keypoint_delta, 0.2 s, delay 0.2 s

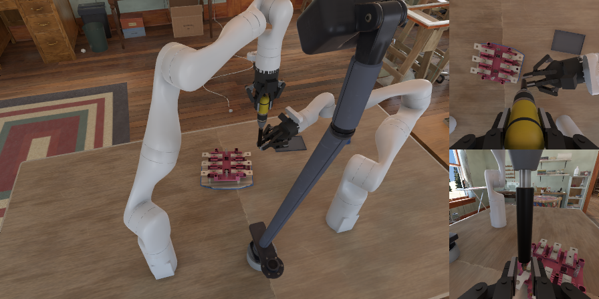R 145 806 826, -85 24 -48, -49 0 87, 18. L 125 604 816, 0 100 1, 97 0 25, 36. Camera 989, -1 71 70, 100 1 0

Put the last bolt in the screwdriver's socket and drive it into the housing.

R530493518500500500500500500 L492473501466500493535500511
